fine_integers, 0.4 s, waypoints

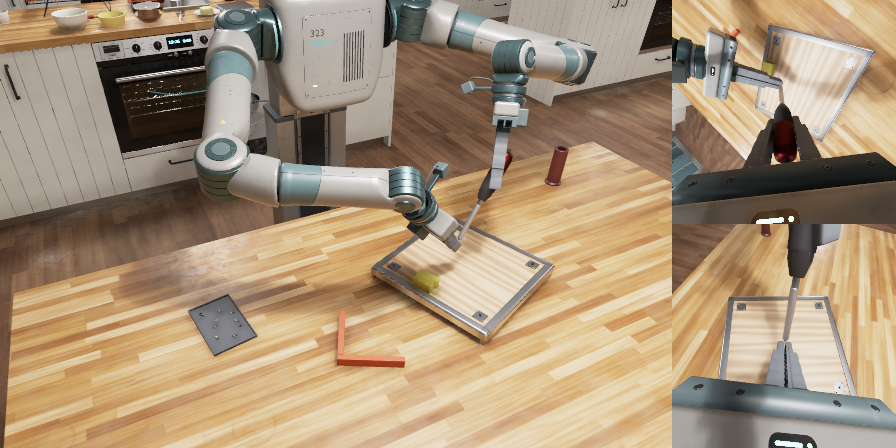R 606 60 113, -11 62 -77, 99 17 -1, 2. L 597 155 241, 34 -26 -90, -66 62 -43, 32. Camera 1320 -554 820, -74 34 -58, 42 91 0
60591,5983,11254,-16487,-19482,-5800,173,59703,15521,24093,-11625,26261,-5611,3225

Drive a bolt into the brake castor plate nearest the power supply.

60539,6008,11583,-17350,-20607,-4597,0,59867,15374,24207,-8563,26531,-6292,2224
